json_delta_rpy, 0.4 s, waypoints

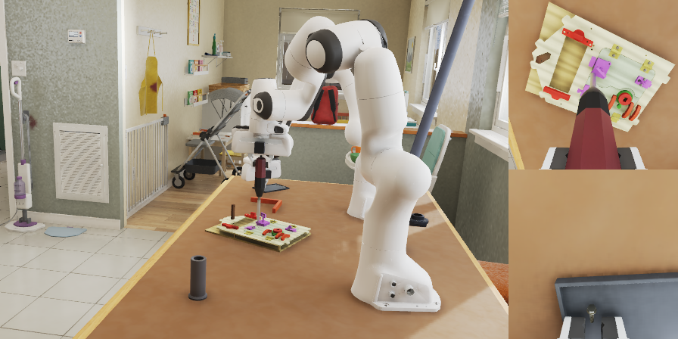R 519 -607 18, 0 0 -100, -72 -69 0, 12. L 444 -31 243, 0 -2 -100, -100 0 0, 34. Camera 208 1623 590, 15 -96 -22, -99 -16 4

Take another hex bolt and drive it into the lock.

{"right": {"position": {"x": -0.1, "y": -0.5, "z": -1.8}}, "left": {"position": {"x": 0.0, "y": -0.1, "z": 1.2}, "rotation": {"roll": 0.0, "pitch": 0.1, "yaw": 0.0}, "grip": 0.00}}
